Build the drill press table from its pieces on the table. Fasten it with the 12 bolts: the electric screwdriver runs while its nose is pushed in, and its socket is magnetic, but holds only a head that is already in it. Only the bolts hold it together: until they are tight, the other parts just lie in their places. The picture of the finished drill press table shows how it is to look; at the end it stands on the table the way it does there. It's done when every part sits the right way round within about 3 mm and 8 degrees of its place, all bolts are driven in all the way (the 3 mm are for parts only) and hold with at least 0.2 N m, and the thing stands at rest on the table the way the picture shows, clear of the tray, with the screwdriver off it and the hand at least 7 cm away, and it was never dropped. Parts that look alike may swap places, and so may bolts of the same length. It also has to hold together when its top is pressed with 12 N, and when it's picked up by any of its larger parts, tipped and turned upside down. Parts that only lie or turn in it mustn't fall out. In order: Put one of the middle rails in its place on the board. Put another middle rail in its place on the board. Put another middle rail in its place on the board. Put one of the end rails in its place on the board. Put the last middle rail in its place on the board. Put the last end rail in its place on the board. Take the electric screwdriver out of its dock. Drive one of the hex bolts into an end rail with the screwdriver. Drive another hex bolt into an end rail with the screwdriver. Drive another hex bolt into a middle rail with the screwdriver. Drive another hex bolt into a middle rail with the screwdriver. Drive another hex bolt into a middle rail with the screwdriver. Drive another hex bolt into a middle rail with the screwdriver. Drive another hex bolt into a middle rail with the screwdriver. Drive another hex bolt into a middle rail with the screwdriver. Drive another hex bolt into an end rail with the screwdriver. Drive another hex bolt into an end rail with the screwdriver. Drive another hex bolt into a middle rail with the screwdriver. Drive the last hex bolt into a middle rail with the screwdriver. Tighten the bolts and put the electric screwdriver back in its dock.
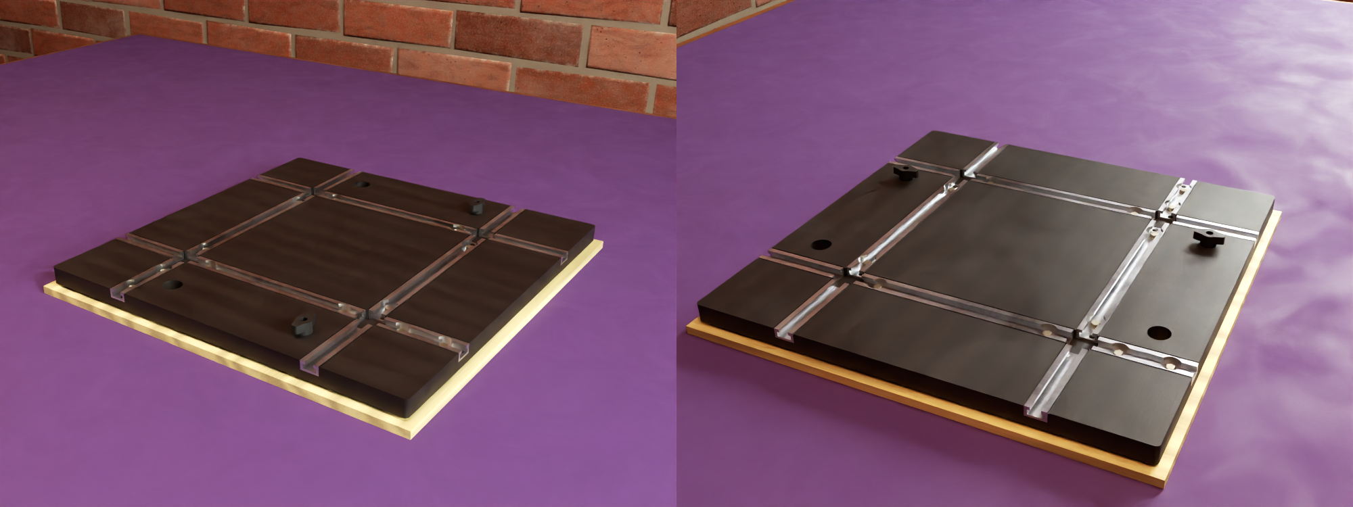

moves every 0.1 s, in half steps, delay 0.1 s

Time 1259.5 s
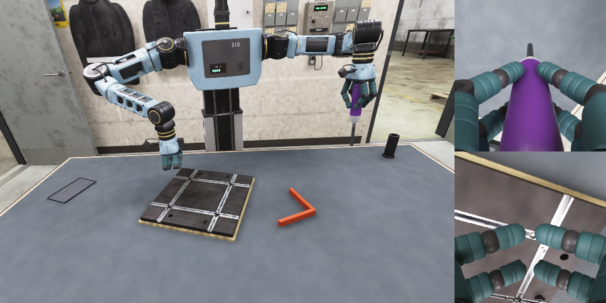C527 R442614444505600501498499600006t519489609i519511609m481511609r481489609e382535480 L603563445504600493463508593010t519513630i519487629m481489629r481512629e624522524

Li501521489m501517492r501482491 B491475473
Li501521489m501517492r501482491 B496488487
Li501521489m501517492r501482491 B500492492
Li501521489m501517492r501482491 B502485484
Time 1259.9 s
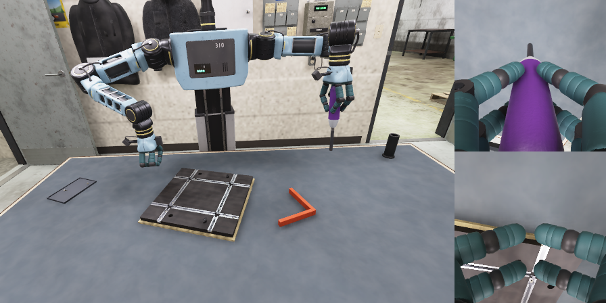C527 R426614450505600500505499600006t519489609i519511609m481511609r481489609e365536492 L586562440504600493469508595010t519513630i519487629m481489629r481512629e610522515

Li501521489m501517492r501482491 B501471470
Li501521489m501517492r501482491 B501459456
L475486503i501521489m501517492r501482491 B501449446
Li501521489m501517492r501482491 B501443440
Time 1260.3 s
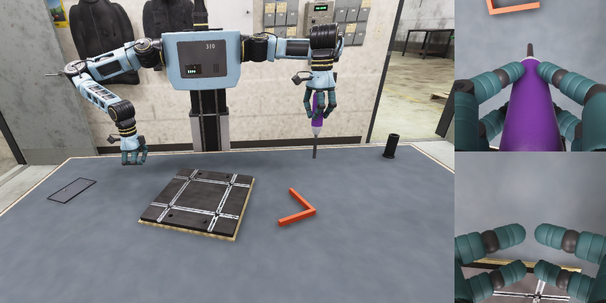C527 R404614454504600500515499599006t519489609i519511609m481511609r481489609e350535501 L562563427503600493479508598010t519513630i519487629m481489629r481512629e596522502

Li501521489m501517492r501482491 B501441438
Li501521489m501517492r501482491 B501443440
Li501521489m501516492r501482491 B501447444
Li501521489m501516492r501482491 B501455452
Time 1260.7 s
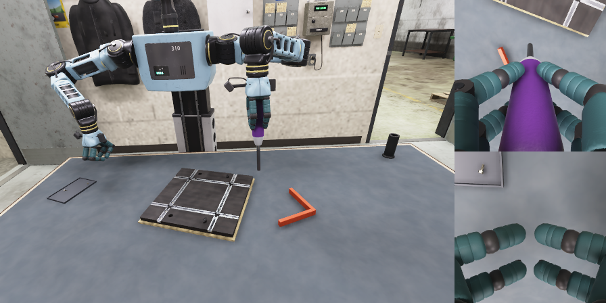C527 R363614468505600499533499594006t519489609i519511609m481511609r481489609e320535523 L514563413502600492497508600010t519513630i519487629m481489629r481512629e562522481

Li501521489m501516492r501482491 B501465463
Li501521489m501517492r501482491 B501477476
Li501521489m501517492r501482491 B501490489
Li501521489m501516492r501482491
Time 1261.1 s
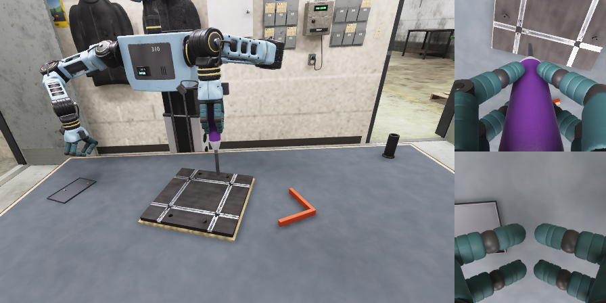C527 R342614479505600499542499591006t519489609i519511609m481511609r481489609e303535540 L487562409501600492507508599010t519513630i519487629m481489629r481512629e538522470

Li501521489m501516492r501482491
Li501521489m501516492r501482491
L493494505500500500500i501521489m501516492r501482491
Li501521489m501516492r501482491
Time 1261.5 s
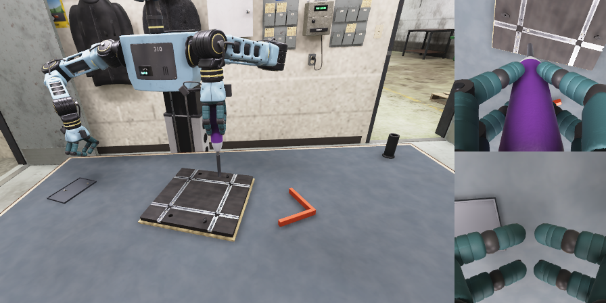C527 R344614478504600499542499591006t519489609i519511609m481511609r481489609e302535541 L489563408501600492507508599010t519513630i519487629m481489629r481512629e538522470

Li501521489m501516492r501482491
Li501521489m501516492r501482491
Li501521489m501516492r501482491
Li501521489m501516492r501482491
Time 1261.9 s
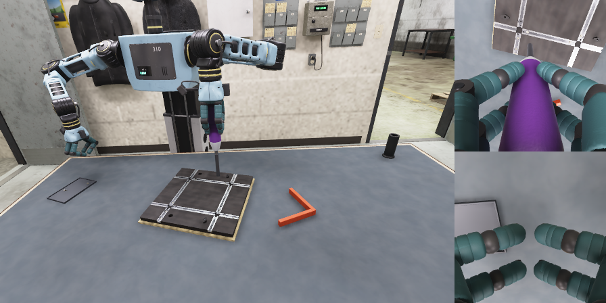C527 R343614479504600499542499591006t519489609i519511609m481511609r481489609e302535541 L488563409501600492507507599010t519513630i519487629m481489629r481512629e538522469

L500496502i501521489m501516492r501482491
Li501521489m501516492r501482491
Li501521489m501516492r501482491
Li501521489m501516492r501482491
Li501521489m501516492r501482491
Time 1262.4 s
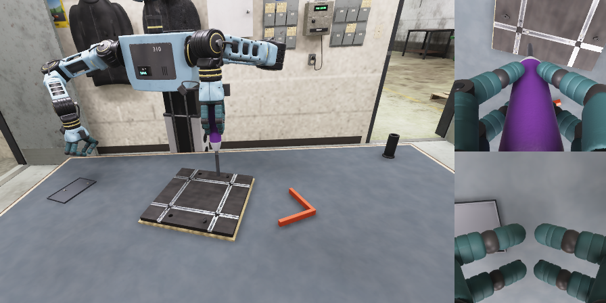C527 R343614478504600499542499591006t519489609i519511609m481511609r481489609e302535541 L488563409501600493507507599010t519513630i519487629m481489629r481512629e538522469

Li501521489m501516492r501482491
Li501521489m501516492r501482491
Li501521489m501516492r501482491
Li501521489m501516492r501482491
Li501521489m501516492r501482491
Li501521489m501516492r501482491
Li501521489m501516492r501482491
Li501521489m501516492r501482491
Li501521489m501516492r501482491
Li501521489m501516492r501482491
Li501521489m501516492r501482491
Li501521489m501516492r501482491
Li501521489m501516492r501482491
Li501521489m501516492r501482491
Li501521489m501516492r501482491
Li501521489m501516492r501482491
L499496504i501521489m501516492r501482491
R500502498500502500500 L491496506500502500500i501521489m501516492r501482490
R502508492502506502500 L481496512500506500500i501521489m501516492r501482490
R504514480503512505500 L461498518500510500500i501521489m501516492r501482491
R507522469505518507500 L443500527502516498500i501521489m501517492r501482491
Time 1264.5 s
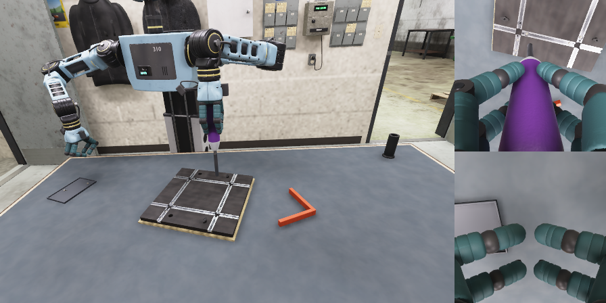C527 R344615478504600499544499590006t519489609i519511609m481511609r481489609e303536540 L487563409501600493509507599010t519513630i519487629m481489629r481511629e537522469

R511530457506524509500 L423502535502522498500i501521489m501517492r501482491
R513538450507530514500 L407502542502526498500i501521489m501516492r501482491
R513542446507532514500 L396504548504530499500i501521489m501516492r501482491
R513542446507532516500 L389506552504532499500i501521489m501516492r501482491
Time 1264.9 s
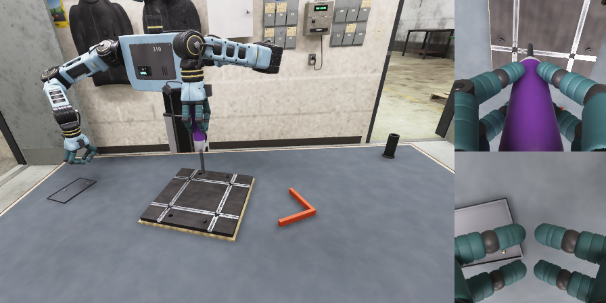C527 R345620470498600504556498583006t519489609i519511609m481511609r481489609e305542532 L474564415501600494521506598010t519513630i519487629m481489629r481511629e534524465

R512542451505530513500 L387508554504532501500i501521489m501517492r501482491
R510540461504524511500 L387508552504532501500i501521489m501517492r501482491e437512450
R508538473502518509500 L389508552504532501500i501521489m501516492r501482491
R505534485 L391510553504532501500i501521489m501516492r501482491
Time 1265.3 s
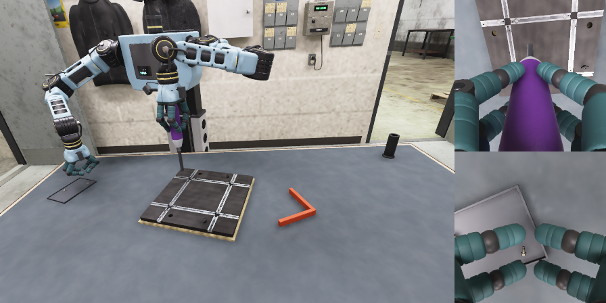C527 R347627462492599508569499572006t519489609i519511609m481511609r481489609e312549521 L455565423501600496539504592010t519513630i519487629m481489629r481511629e525526457

R502530492499506504500 L389514552504532501500i501521489m501516492r501482491
R500524498 L387518550504532501500i501521489m501516492r501482491
R500518500 L388518548502532500500i501521489m501516492r501482491
R500512502 L392518549502532500500i501521489m501516492r501482491e407510466
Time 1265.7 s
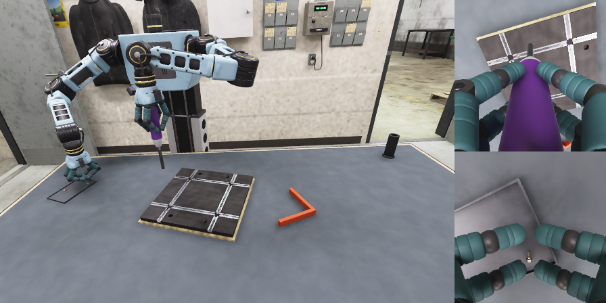C527 R347632460490599509572501570006t519489609i519511609m481511609r481489609e315552518 L437568431500600498555501583009t519513630i519487629m481489629r481511629e512529449

R500508502 L400518547502528500500i501520490m501516492r501482491
L414518539502524500500i501520490m501516492r501482491
R502500502 L434514531502518502500i501520489m501516492r501482491
L455510521502514502500i501520489m501516492r501482491
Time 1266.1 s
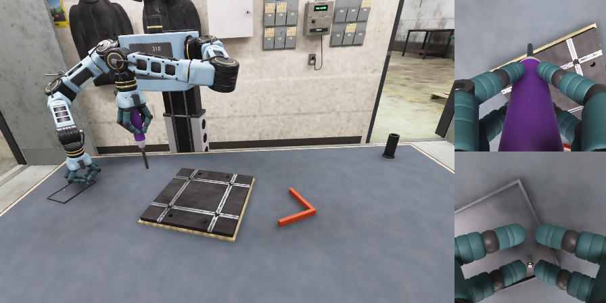C527 R347634460490599509572501570006t519489609i519511609m481511609r481489609e315553517 L420572438501600499568500574009t519513630i519487629m481489629r481511629e496531444

L477506514i501520489m501516492r501482491
L490502508i501520490m501516492r501482491
Li501520490m501516492r501482491
Li501520490m501516492r501482491
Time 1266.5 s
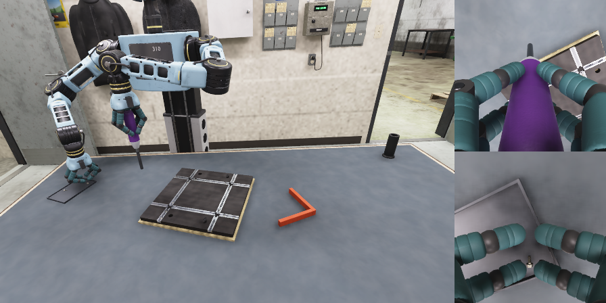C527 R347634460490599509572501570006t519489609i519511609m481511609r481489609e315553517 L416573441500600500571500570009t519513630i519488629m481489629r481511629e491532444

Li501520490m501516492r501482491
Li501520490m501516492r501482491
Li501520490m501516492r501482491
Li501520490m501516492r501482491
Li501520490m501516492r501482491
Li501520490m501516492r501482491
Li501520490m501516492r501482491
Li501520490m501516492r501482491
Li501520490m501516492r501482491
Li501520490m501516492r501482491
Li501520490m501516492r501482491
Li501520490m501516492r501482491
Li501520490m501516492r501482491
Li501520490m501516492r501482491
Li501520490m501516492r501482491
Li501520490m501516492r501482491
Li501520490m501517492r501482491
Li501520490m501517492r501482491
Li501520490m501516492r501482491
Li501520490m501516492r501482491
Li501520490m501516492r501482491
Li501520490m501516492r501482491
Li501520490m501516492r501482491
Li501520490m501516492r501482491
Li501520490m501516492r501482491
Li501520490m501516492r501482491
Li501520490m501516492r501482491
Li501520490m501516492r501482491
Li501520490m501516492r501482491
Li501520490m501516492r501482491
Li501520490m501516492r501482491
Li501520490m501516492r501482491
Li501520490m501516492r501482491
Li501520490m501516492r501482491
R500500502 Li501520490m501516492r501482491
R500504502500496500500 Li501520490m501516492r501482491
R498510502500494500500 Li501520490m501516492r501482491
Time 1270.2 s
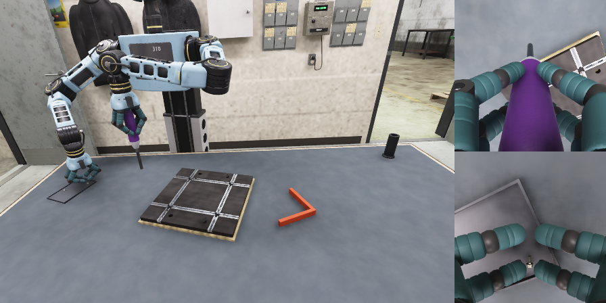C527 R347634460490599509572501570006t519489609i519511609m481511609r481489609e315553518 L416573441500600500571500570009t519513630i519488629m481489629r481511629e491532444

R500512500 Li501520490m501516492r501482491
R500510500 Li501520490m501516492r501482491
R502506502 Li501520490m501516492r501482491
R502504502 Li501520490m501516492r501482491
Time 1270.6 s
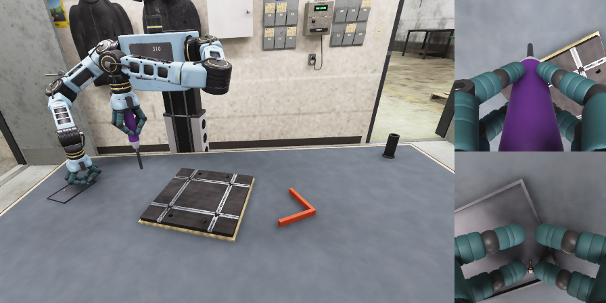C527 R347636460490599509570501572006t519489609i519511609m481511609r481489609e316553517 L416573441500600500571500570009t519513630i519488629m481489629r481511629e491532444

Li501520490m501516492r501482491
Li501520490m502516492r501482491
Rt500501500i500499500m500499500r500501500 Li501520490m502516492r501482491
Rt500502498i500497498m500497498r500503498 Li501520490m502516492r501482491
Li501520490m502516492r501482491
Rt500502499i500497499m500497499r500503499 Li501520490m502516492r502482491
Ri500498499m500498499 Li501520490m502516492r502482491
